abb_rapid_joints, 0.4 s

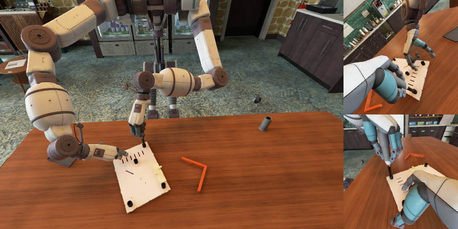R joints 89 36 -121 61 -31 62 114, 648 -237 808, -52 4 -85, 27 96 -12, 60, tips 21 3 153, 22 113 155, 9 54 93. L joints 49 18 -61 108 15 -89 48, 593 -95 899, -3 8 -100, -96 27 5, 18, tips 21 -38 152, 34 -80 154, 9 -74 155. Torso joints 554. Base. Camera 1112 38 1487, -73 3 -68, 5 100 -2
T_ROB_R: MoveAbsJ [88.6,36.3,-121.2,60.7,-30.8,61.9,113.9], vmax, fine, tool0;
T_ROB_R: g_MoveTo 60.3;
T_ROB_R: Set_thumb [21.3,2.9,153.2];
T_ROB_R: Set_index [21.5,113.0,154.5];
T_ROB_R: Set_middle [8.7,54.3,92.7];
T_ROB_L: MoveAbsJ [48.6,17.9,-60.9,108.0,15.1,-89.2,47.5], vmax, fine, tool0;
T_ROB_L: g_MoveTo 18.4;
T_ROB_L: Set_thumb [21.3,-38.3,152.2];
T_ROB_L: Set_index [33.9,-80.0,154.1];
T_ROB_L: Set_middle [9.3,-74.1,154.7];
Set_torso [553.8];
Set_base [0.0,0.0,0.0];

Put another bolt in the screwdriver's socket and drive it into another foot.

T_ROB_R: MoveAbsJ [88.6,36.4,-121.2,60.8,-30.8,61.8,113.9], vmax, fine, tool0;
T_ROB_R: g_MoveTo 60.7;
T_ROB_R: Set_thumb [20.9,2.9,153.4];
T_ROB_R: Set_index [21.3,113.7,154.9];
T_ROB_R: Set_middle [8.7,54.4,92.0];
T_ROB_L: MoveAbsJ [48.5,17.9,-61.0,107.8,14.9,-88.9,47.5], vmax, fine, tool0;
T_ROB_L: g_MoveTo 3.3;
T_ROB_L: Set_thumb [27.5,-70.3,139.1];
T_ROB_L: Set_index [30.2,-56.7,145.2];
T_ROB_L: Set_middle [9.2,-67.6,151.8];
Set_base [-0.1,0.0,0.0];
